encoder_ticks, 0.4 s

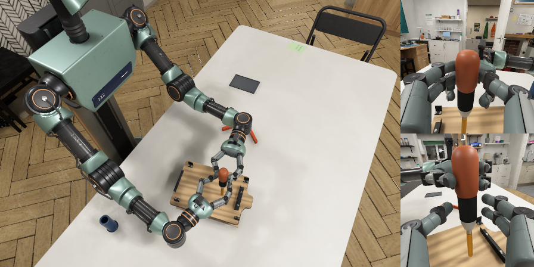R joints 43 10 48 96 -86 1, 667 -108 217, 19 98 -3, 98 -19 1, 44, tips 0 -31 146, 12 30 147, -12 30 147. L joints 45 -11 49 84 -74 3, 668 -97 260, 15 -99 4, -99 -15 0, 27, tips 0 22 144, 12 -22 146, -12 -22 146. Torso joints 671. Base. Camera 831 -444 1088, -32 46 -83, 86 51 -5
2533,2166,2597,3141,1071,2055,44,0,-31,146,12,30,147,-12,30,147,2561,1925,2602,3001,1207,2087,27,0,22,144,12,-22,146,-12,-22,146,671,0,0,2048

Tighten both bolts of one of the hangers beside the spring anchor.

2532,2166,2598,3141,1071,2056,44,0,-31,146,12,30,147,-12,30,147,2560,1925,2604,3001,1207,2088,12,0,-10,129,12,4,135,-12,4,135,671,0,0,2048
